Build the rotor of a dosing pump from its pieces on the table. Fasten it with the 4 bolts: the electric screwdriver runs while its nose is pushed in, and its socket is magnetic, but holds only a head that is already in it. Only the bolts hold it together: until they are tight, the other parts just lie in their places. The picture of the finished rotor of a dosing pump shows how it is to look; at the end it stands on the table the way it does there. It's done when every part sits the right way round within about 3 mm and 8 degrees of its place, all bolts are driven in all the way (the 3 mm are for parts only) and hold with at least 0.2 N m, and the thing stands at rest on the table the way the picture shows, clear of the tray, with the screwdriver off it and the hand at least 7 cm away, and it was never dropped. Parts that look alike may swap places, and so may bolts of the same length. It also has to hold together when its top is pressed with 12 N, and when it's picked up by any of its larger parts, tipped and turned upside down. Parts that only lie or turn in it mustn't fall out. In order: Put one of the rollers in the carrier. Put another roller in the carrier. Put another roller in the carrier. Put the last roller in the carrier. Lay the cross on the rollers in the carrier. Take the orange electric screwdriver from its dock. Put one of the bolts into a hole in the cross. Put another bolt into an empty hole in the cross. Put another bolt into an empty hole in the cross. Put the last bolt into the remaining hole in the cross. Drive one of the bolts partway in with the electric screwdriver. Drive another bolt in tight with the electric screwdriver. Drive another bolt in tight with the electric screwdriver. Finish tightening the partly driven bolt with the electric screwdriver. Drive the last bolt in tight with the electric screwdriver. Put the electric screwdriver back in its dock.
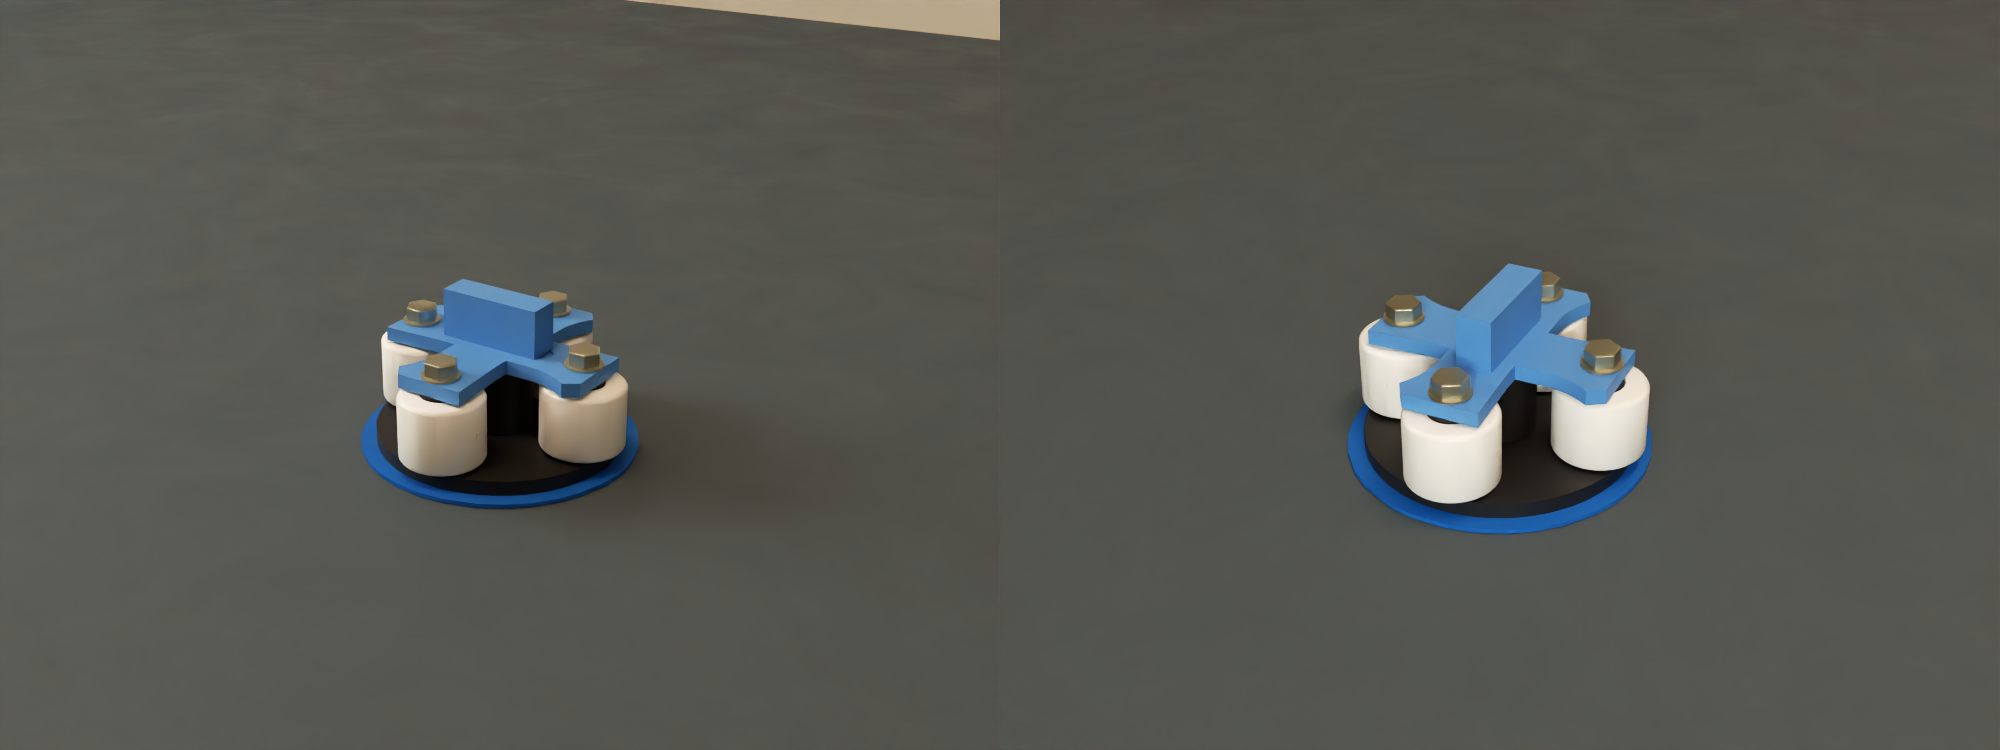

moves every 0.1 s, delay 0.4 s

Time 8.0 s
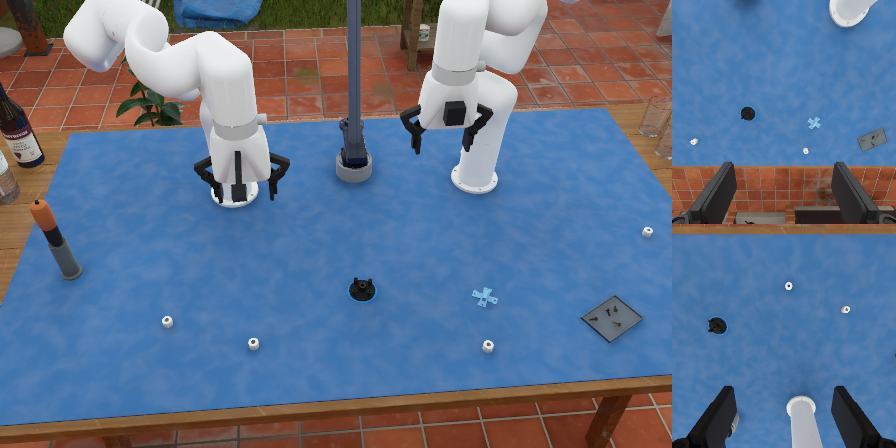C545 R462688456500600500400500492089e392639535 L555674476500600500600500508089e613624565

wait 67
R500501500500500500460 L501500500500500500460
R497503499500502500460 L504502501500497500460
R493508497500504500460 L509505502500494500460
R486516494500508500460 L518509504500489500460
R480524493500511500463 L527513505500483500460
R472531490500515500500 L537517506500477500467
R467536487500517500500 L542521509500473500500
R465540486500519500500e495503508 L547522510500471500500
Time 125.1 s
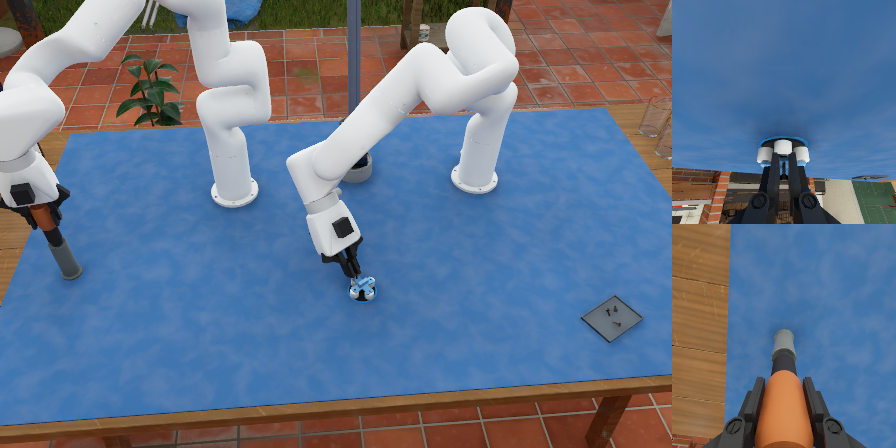C545 R349720473500600500597500525038e426624539 L514754467539580454577499564008e573642517

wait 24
L500499500499500500500
hold
L501499499
L502500498
L502500499
hold
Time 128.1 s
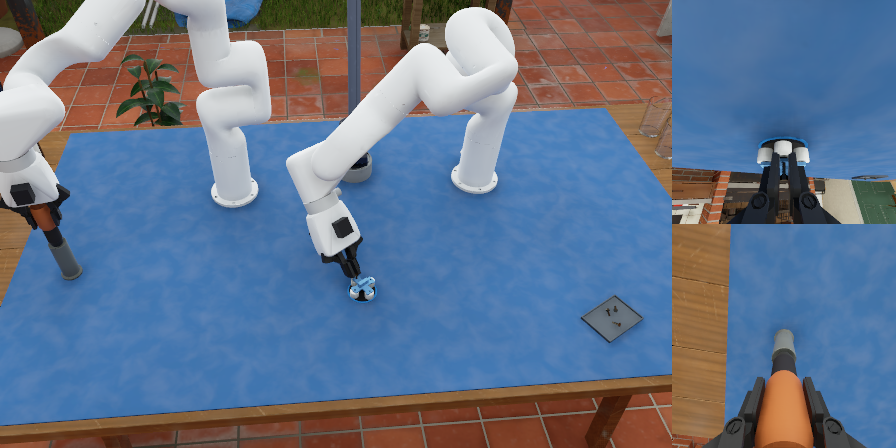C545 R349720473500600500597500525038e426624539 L514754467540579453577499564008e572642517

L500500500
L500501500
hold
L500501500
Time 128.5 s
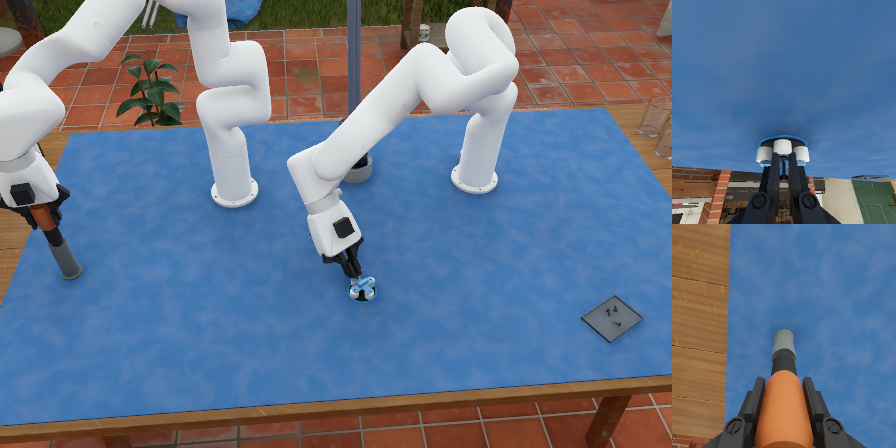C545 R349720473500600500597500525038e426624539 L514754467540579453577499564008e573642517

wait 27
L500500500
hold
L498499501
L498500502
hold
hold
L500500499
L500501499
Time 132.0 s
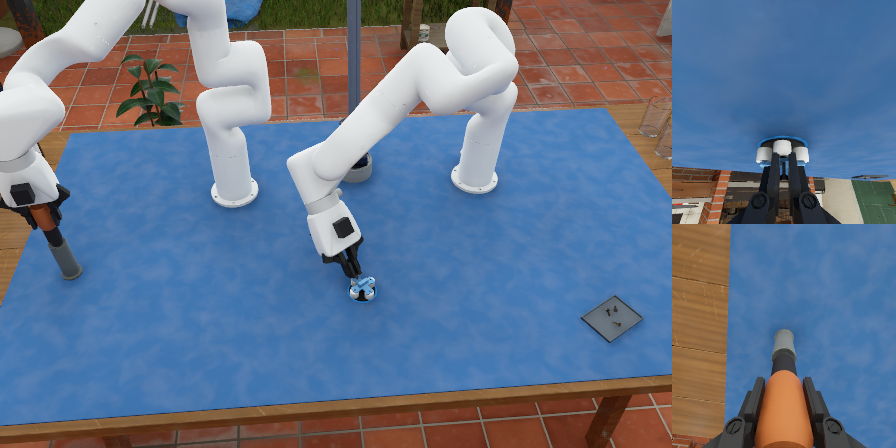C545 R349720473500600500597500525038e426624539 L514754467540579453577499564008e572642517

hold
L500501500
hold
hold
hold
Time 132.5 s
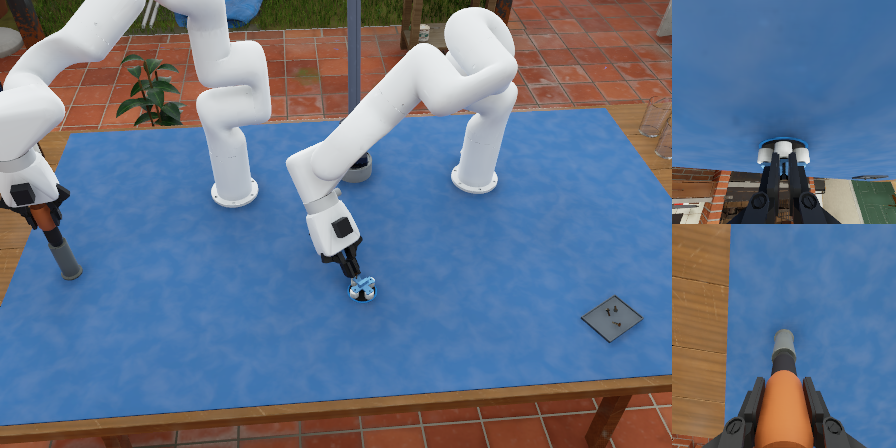C545 R349720473500600500597500525038e426624539 L514755467540579453577499564008e572642517

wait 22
L500501500
hold
hold
L500501500
L500501501
L500501501
hold
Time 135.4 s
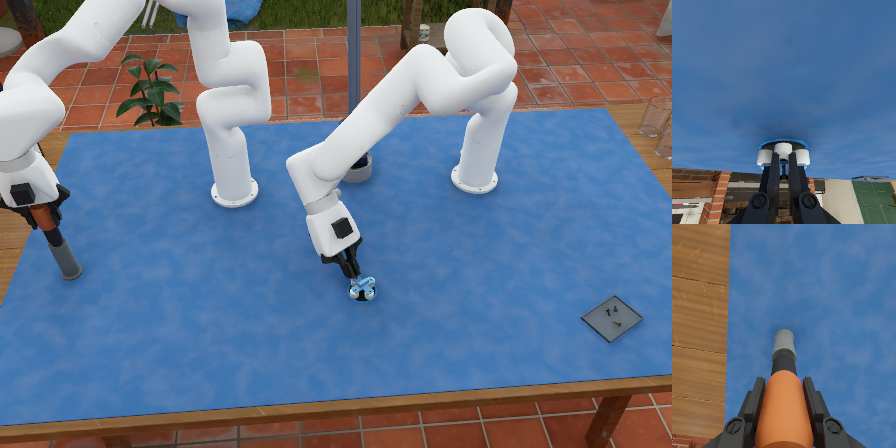C545 R349720473500600500597500525038e426624539 L514755467540579453577499564008e572642517

hold
hold
hold
hold
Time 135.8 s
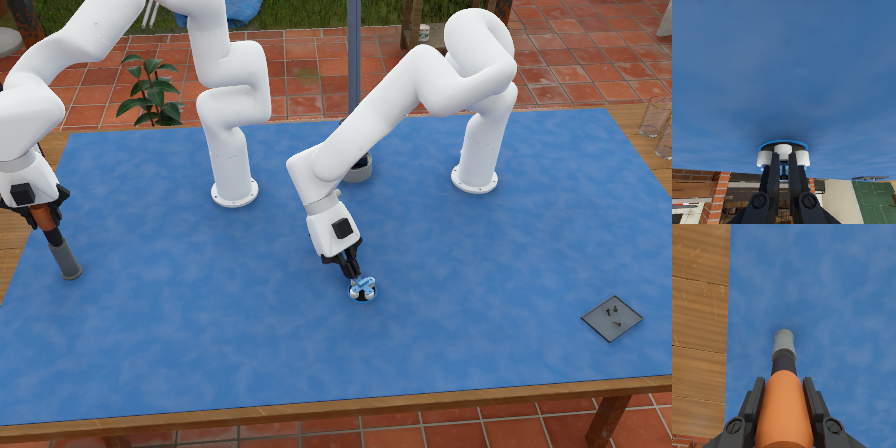C545 R349720473500600500597500525038e426624539 L514755467540579453577499564008e572642517

hold
hold
hold
hold
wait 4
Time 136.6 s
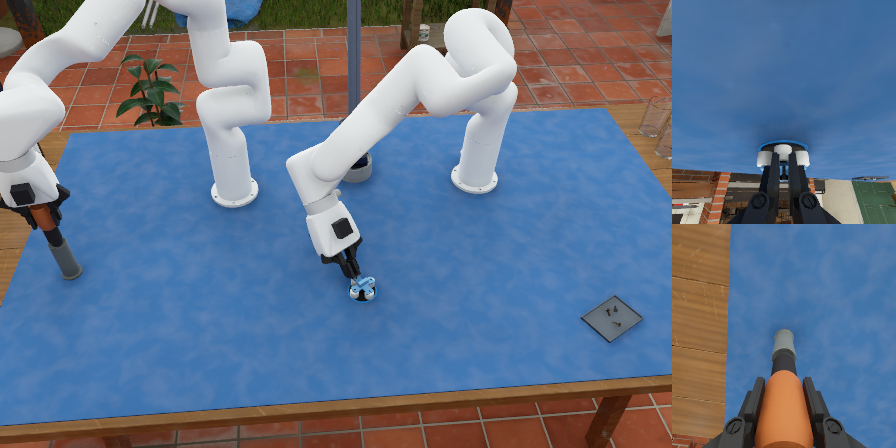C545 R349720473500600500597500525038e426624539 L514755467540579453577499564008e572642517

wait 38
L500500500500500500515
L500500500500500500505
hold
hold
L500499500
L499495501
L499490501
L502480501501500501500
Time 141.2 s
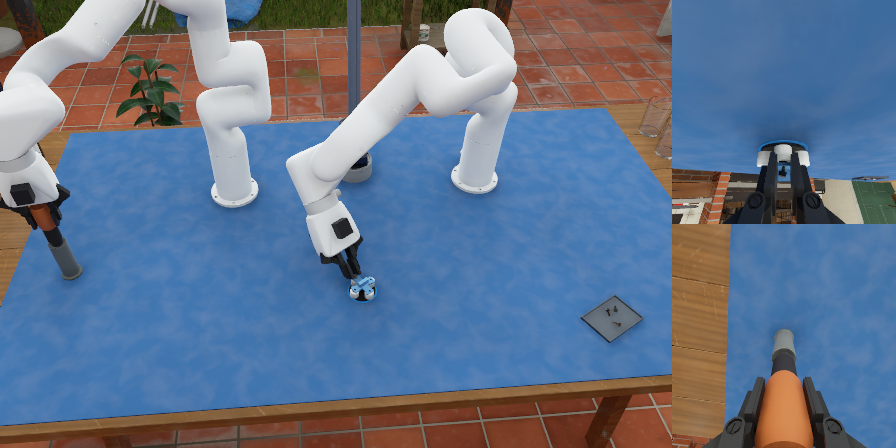C545 R349720473500600500597500525038e426624539 L514755467540579453577499564013e572642517

L509474499502500502500
L524475495504499506500
L540486492507498508500
L553493486508498510500
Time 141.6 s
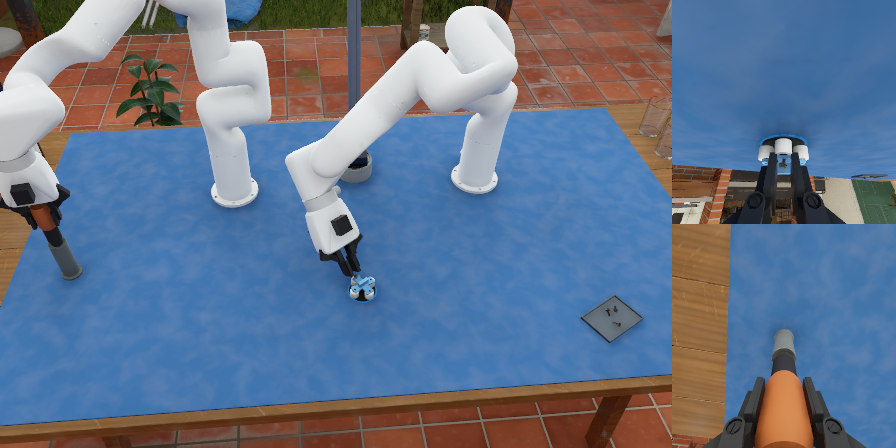C545 R349720473500600500597500525038e426624539 L514752468539579454577499564013e573640519

R500500500 L553497487509499511500
L554500488510498511500
L553502488510498511500
L555502487509498511500
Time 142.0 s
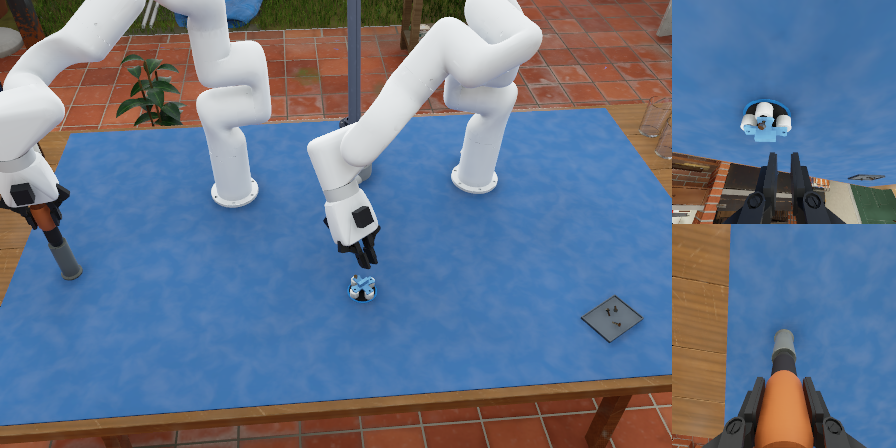C545 R349720473500600500597500525038e426624539 L528744465531586460576502565013e586630529

L555502488509498511500
L555501487509498511500
L554500486510498511500
L553500486510498510500
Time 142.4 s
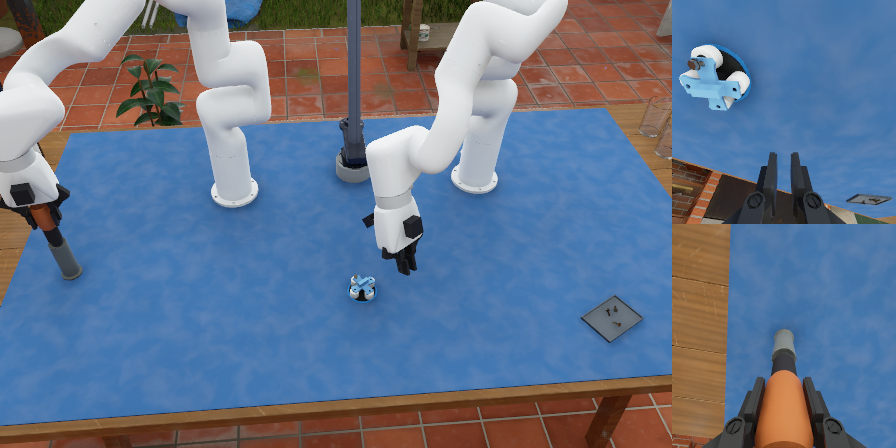C545 R349720473500600500597500525038e426624539 L549744460519594472574505567013e594625540

L553500487509498510500
L555501488509498510500
L554501489509498510500
L553500489510498510500
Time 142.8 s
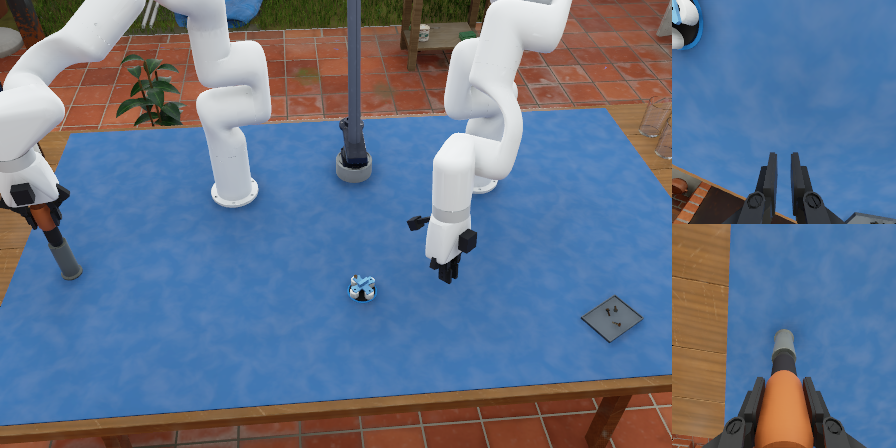C545 R349720473500600500597500525038e426624539 L571744454505599486572506570013e598624543

L551500490510498510500
L552500488510498509500
L553501487510498509500
L552500487510499509500
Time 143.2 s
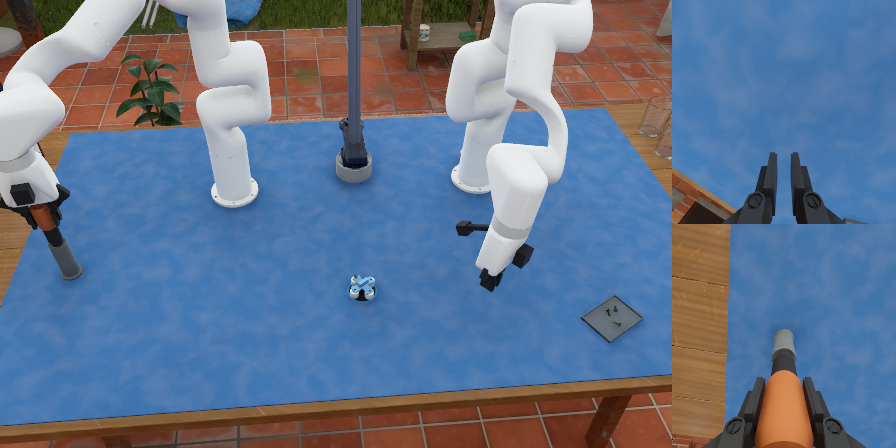C545 R349720473500600500597500525038e426624539 L593745450491600499568507573013e604626538

L553499488510498509500
L551500490510498509500
L552501490510498510500
L552501488510498510500
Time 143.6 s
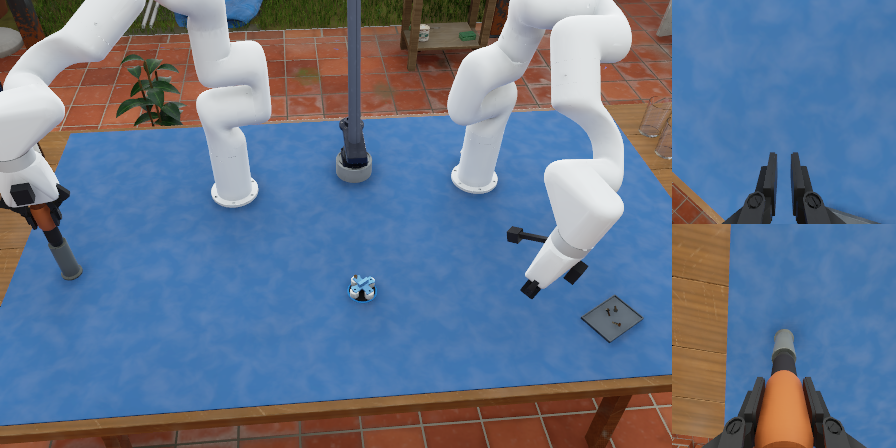C545 R349720473500600500597500525038e426624539 L615745445477597512566506575013e614631528

L551501486510499509500
L552505487511499509500
L549511489510499509500
L537520492508499506500
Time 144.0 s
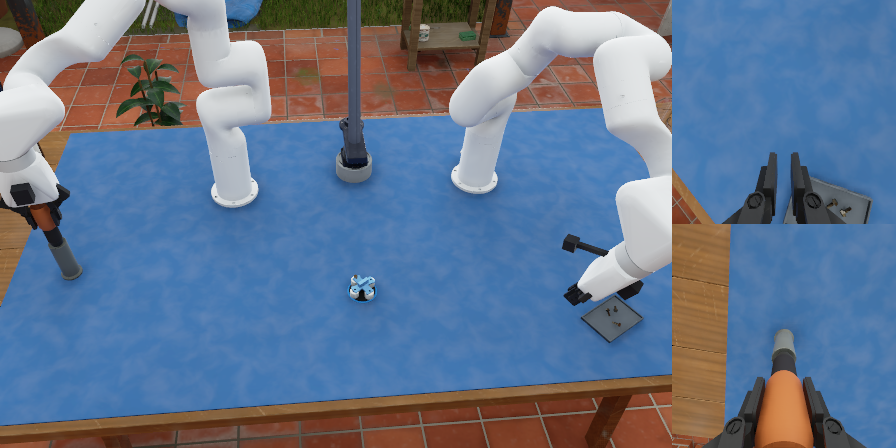C545 R349720473500600500597500525038e426624539 L636744440464590524563504578013e628641517

L523525493505499504500
L509522495503500502500
L504516498
L500506498
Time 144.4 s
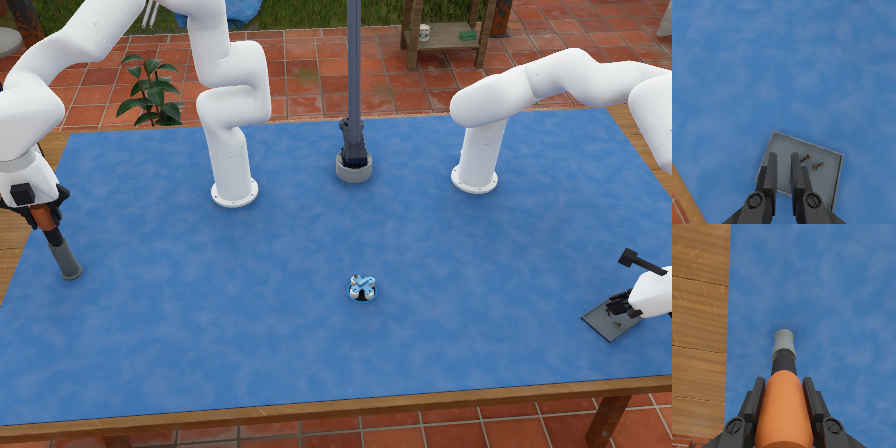C545 R349720473500600500597500526038e426624539 L656749436454582535561501579013e640664504

hold
hold
hold
hold
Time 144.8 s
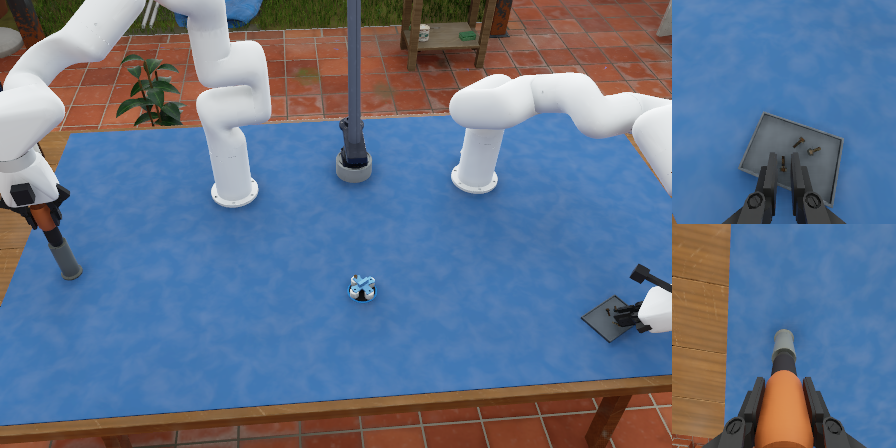C545 R349720473500600500597500525038e426624539 L659755435452580537561500579013e642674501

hold
hold
L500500500
hold
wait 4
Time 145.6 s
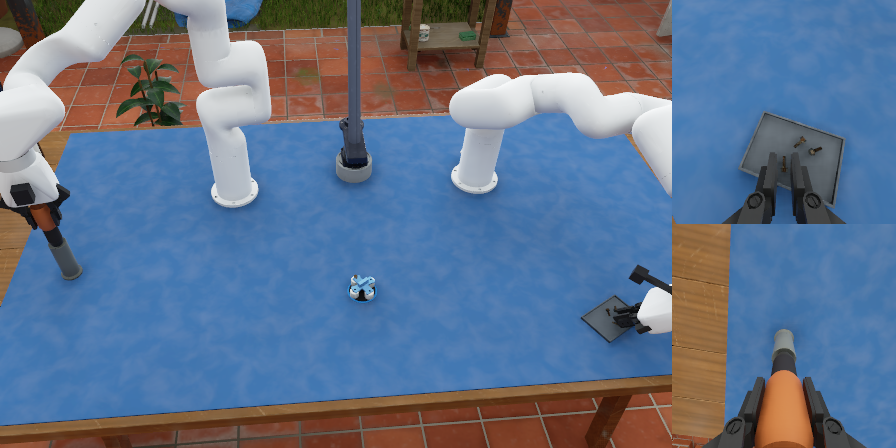C545 R349720473500600500597500525038e426624539 L659755435452580537561500579013e642673501

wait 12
L500501500
L499503501500499500500
L497505503500498500500
L497506503
L497505502500499500500
L498504501
L500502500
L501501500
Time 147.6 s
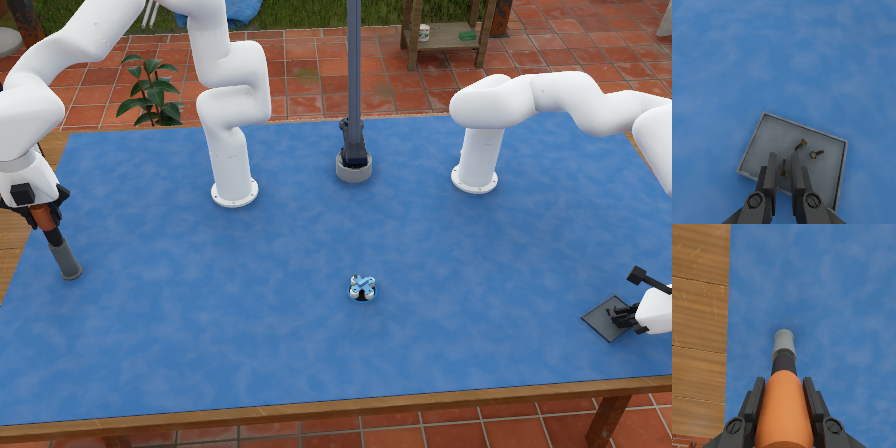C545 R349720473500600500597500525038e426624539 L658757435452580536560500580013e642672501

L500502500
L500501500
hold
L500500500500500500486
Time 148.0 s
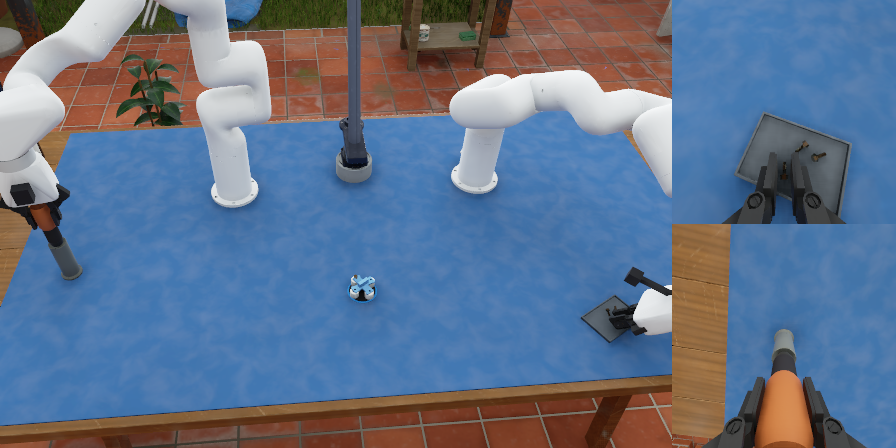C545 R349720473500600500597500525038e426624539 L658758436452580536559500581013e642672501

L500500500
hold
hold
hold
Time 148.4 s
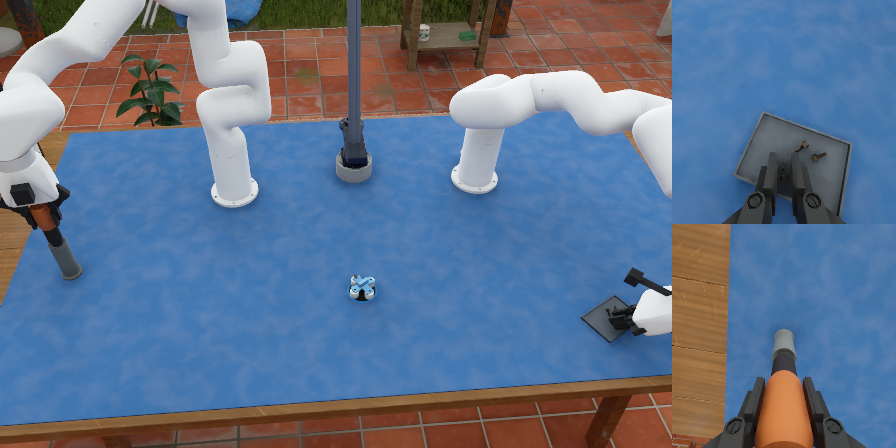C545 R349720473500600500597500525038e426624539 L658758436452580536559500580012e642672501

hold
hold
hold
hold
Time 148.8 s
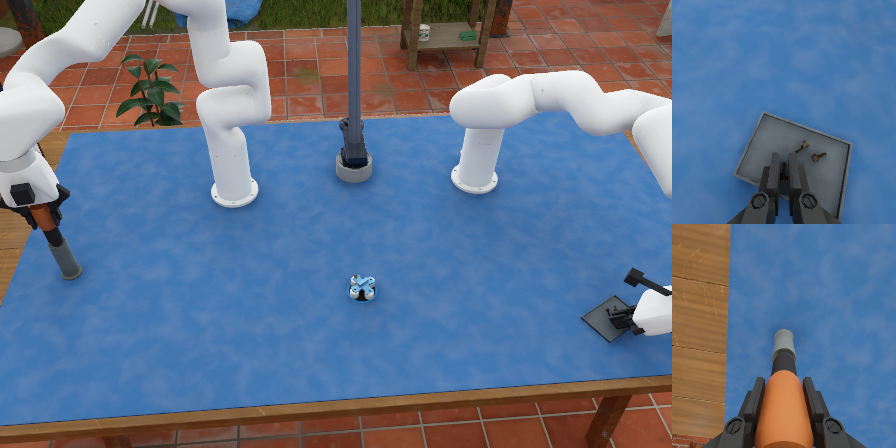C545 R349720473500600500597500525038e426624539 L658758436452580536559500581008e642672501

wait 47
L500499500
L500495500
L500489500
L499479500500499500500
L494472501502497499500
L481469503507490495500
L467474504512484492500
L456484505515479489500
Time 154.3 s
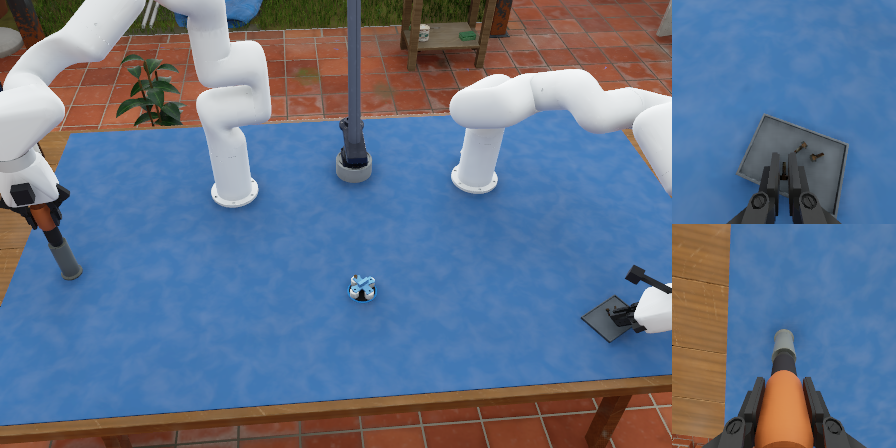C545 R349720473500600500597500525038e426624539 L658755436452580536559500581008e642671502

L455493506516477488500
L451498506516477488500
L452499505516477487500
L452499504516476487500
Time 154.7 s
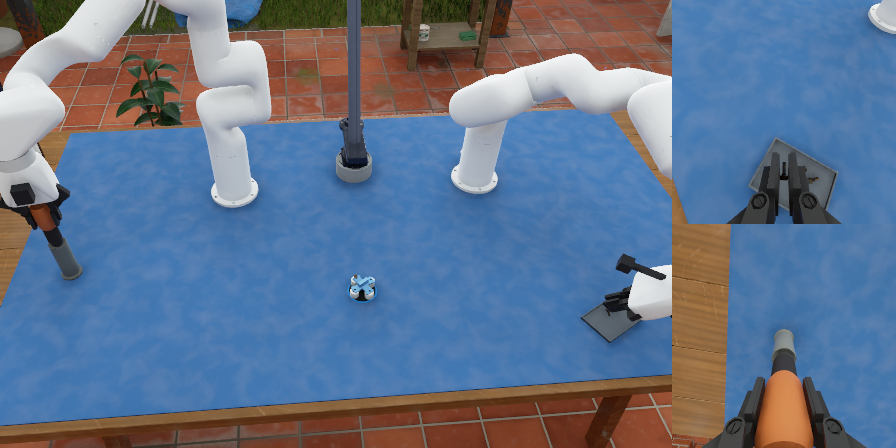C545 R349720473500600500597500525038e426624539 L646744437452580537540483590008e636658505

L453500506516477487500
L454500506515477487500
L450500506515477487500
L453500507515477486500
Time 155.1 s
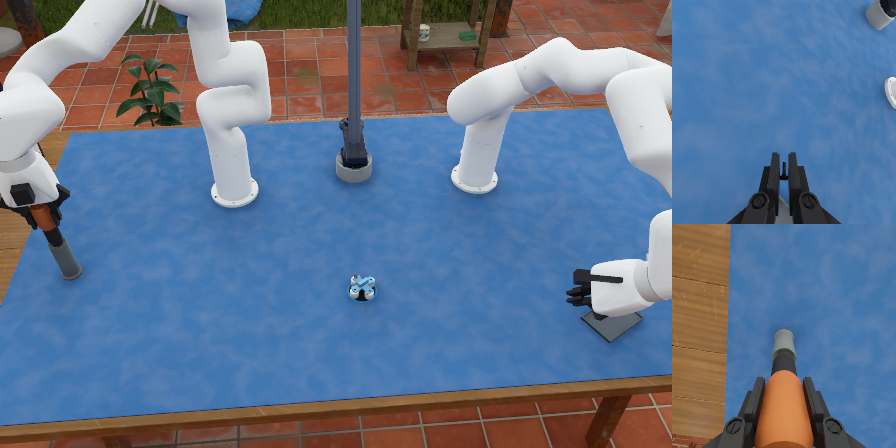C545 R349720473500600500597500525038e426624539 L625743439454579540503456590008e626649507

L453500507515477486500
L451499506516477486500
L451499506515477486500
L451499506515476486500
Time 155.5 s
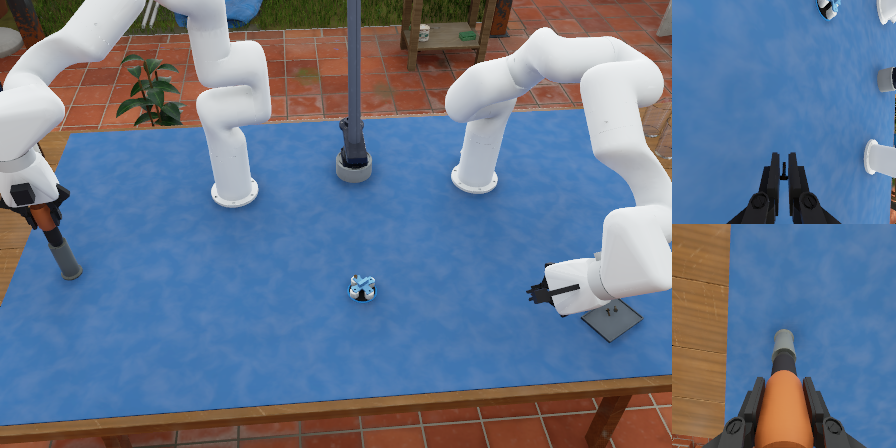C545 R349720473500600500597500525038e426624539 L606743442455579542465441573008e617644508

L452500506515476485500
L453501506515477486500
L450501505515477485500
L451500505514477485500
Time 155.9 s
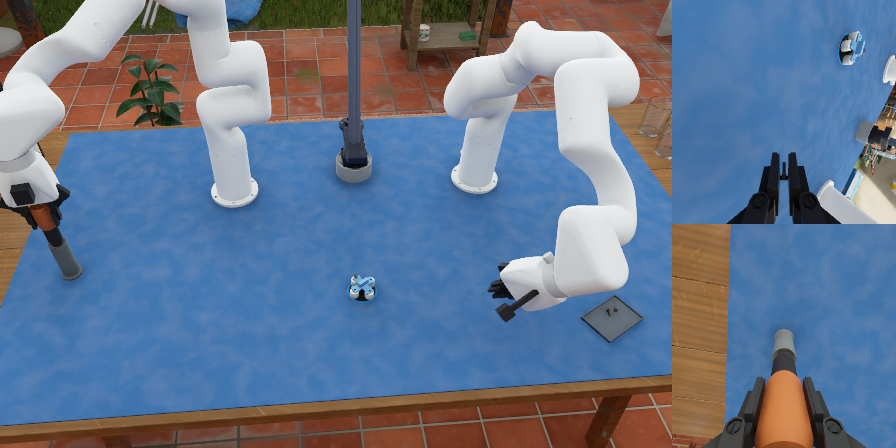C545 R349720473500600500597500525038e426624539 L586743445457578545433439542008e608641509

L451500506514477485500
L453500507514477485500
L451500506514477485500
L450501506515477484500
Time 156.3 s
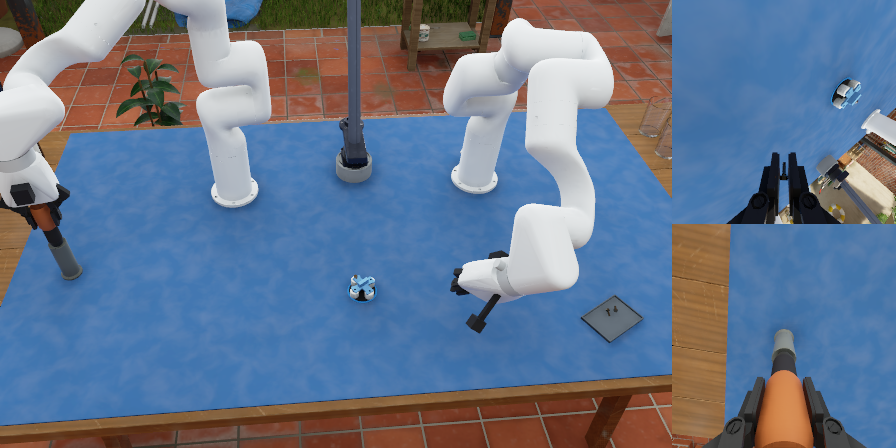C545 R349720473500600500597500525038e426624539 L565743447458577548413450504008e601641509

L452501505515477484500
L453505506514478484500
L458511506512480486500
L468520505509486490500
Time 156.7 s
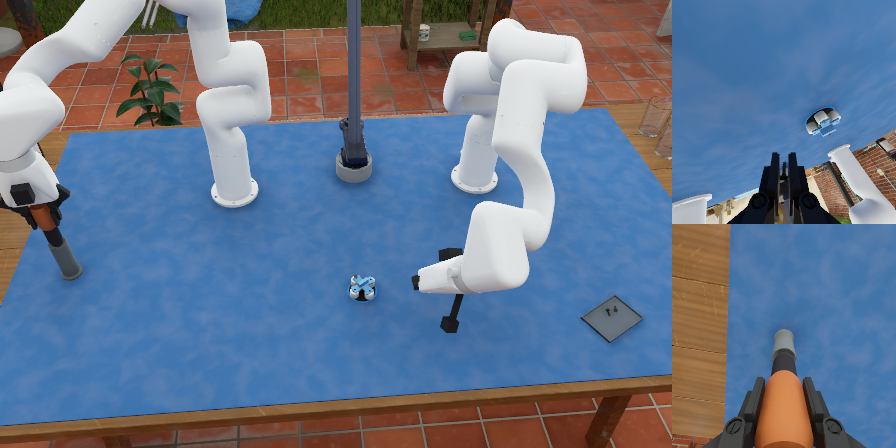C545 R349720473500600500597500525038e426624539 L546743450459576550410473466008e593642508

L482525502505491494500
L493521500
L498512500
L499505500
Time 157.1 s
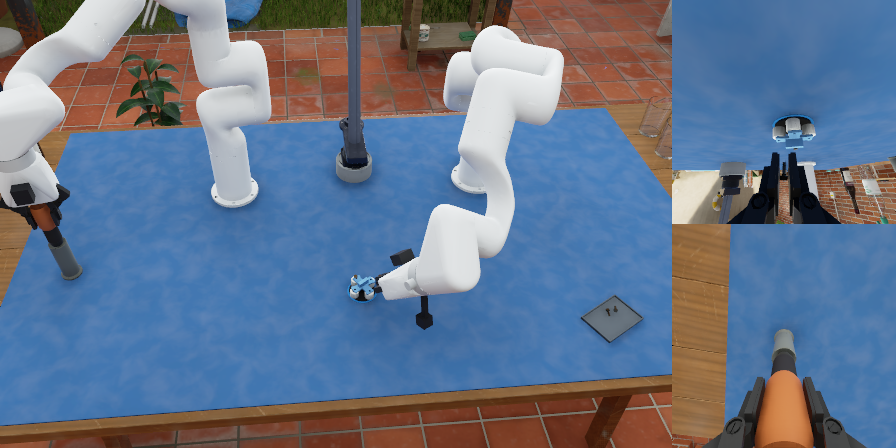C545 R349720473500600500597500525038e426624539 L528748452460575553420499441008e585647505

hold
hold
hold
hold
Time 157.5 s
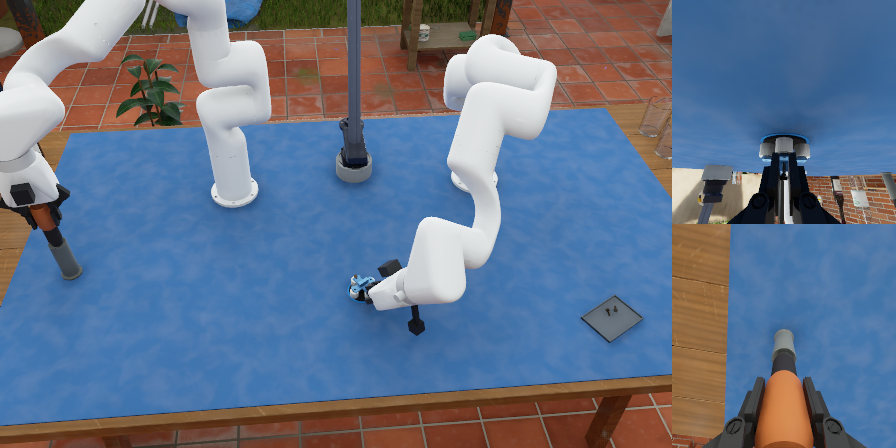C545 R349720473500600500597500525038e426624539 L526754452460575552422502438008e584650503

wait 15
L500500500500500499500
L501500499
L501501499501500498500
L501501499
L500501500
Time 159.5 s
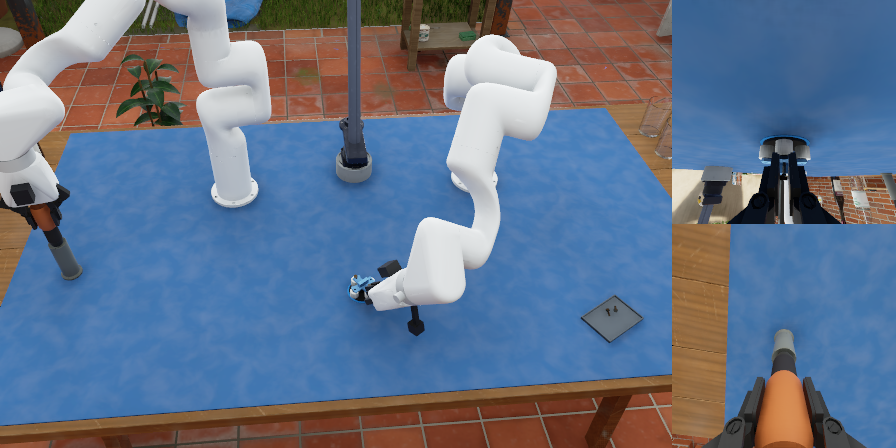C545 R349720473500600500597500525038e426624539 L526754452460575552422502438008e584650503

hold
L500501500
hold
L500501500
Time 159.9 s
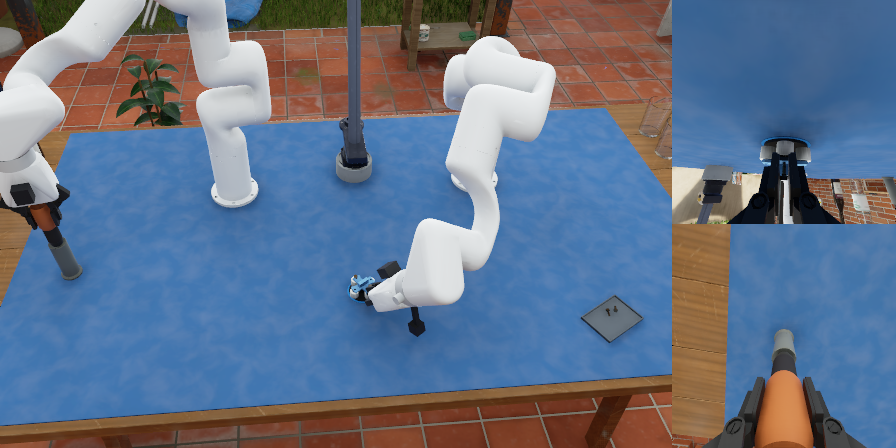C545 R349720473500600500597500525038e426624539 L526754452462576553422504438008e583650503

L500501500
L500502500
hold
hold
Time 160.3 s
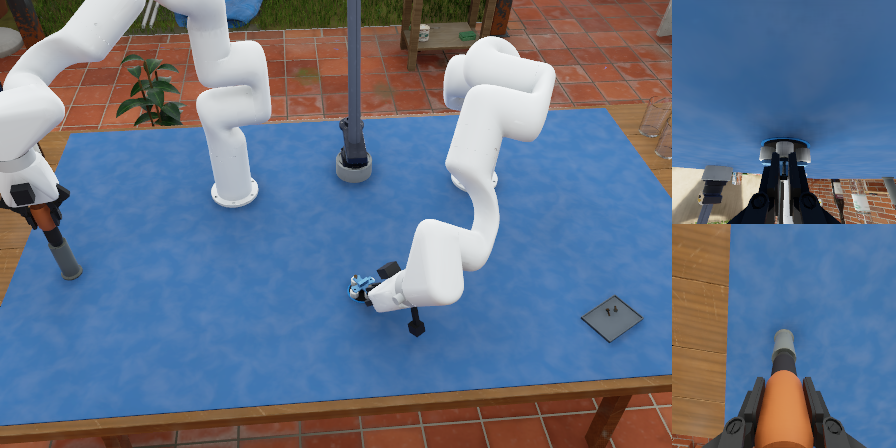C545 R349720473500600500597500525038e426624539 L526755452462576553422504438008e583650503

L499501500
hold
hold
hold
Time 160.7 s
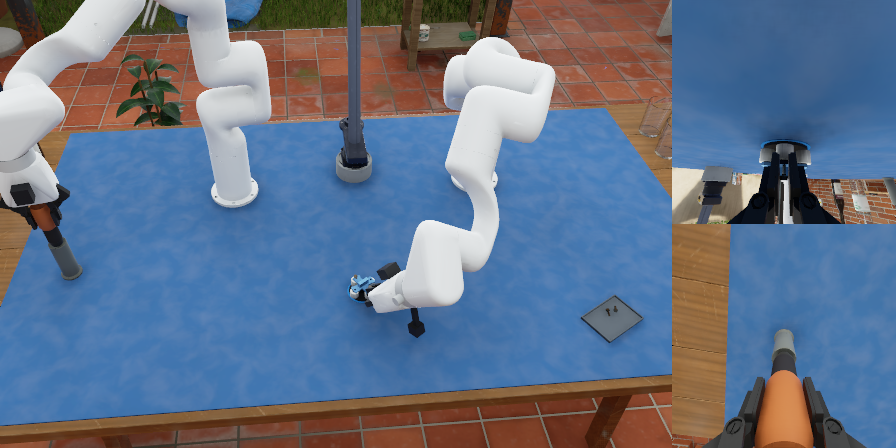C545 R349720473500600500597500525038e426624539 L526755452462576553422504438008e583651503

hold
hold
hold
hold
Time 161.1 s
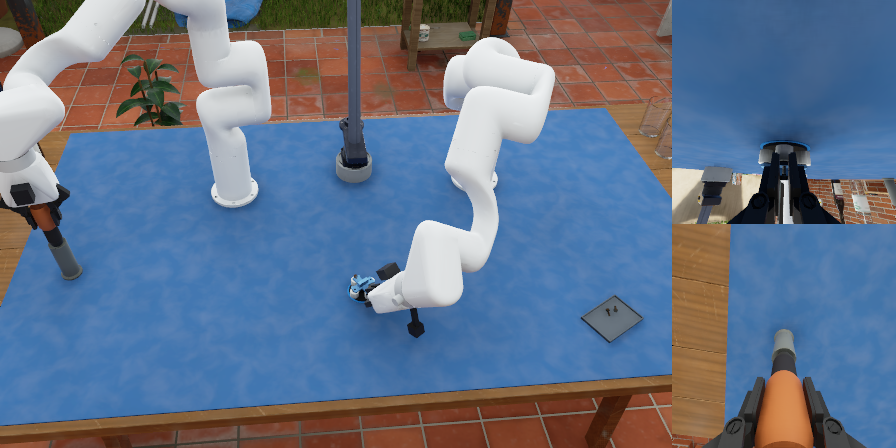C545 R349720473500600500597500525038e426624539 L526756452462576553422504438008e583651503

hold
hold
hold
hold
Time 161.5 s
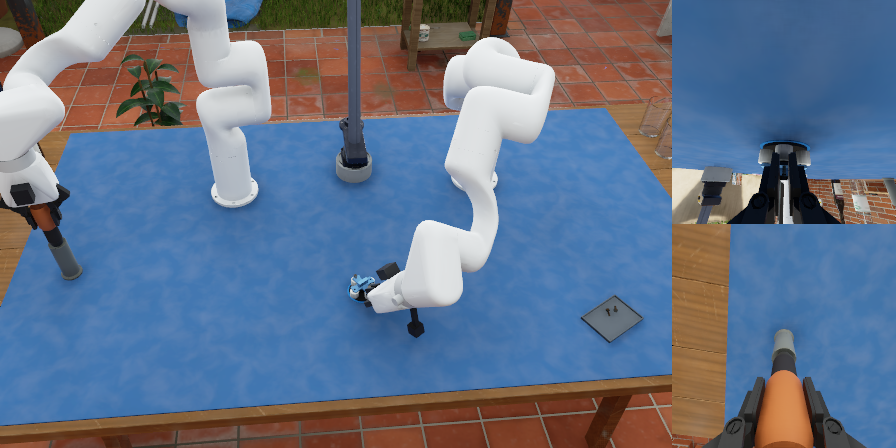C545 R349720473500600500597500525038e426624539 L526755452462576553422504438008e583651503

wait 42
L500500500500500500514
L500500500500500500505
hold
hold
L500498500
L500493500
L503485498
L508476497501498498500
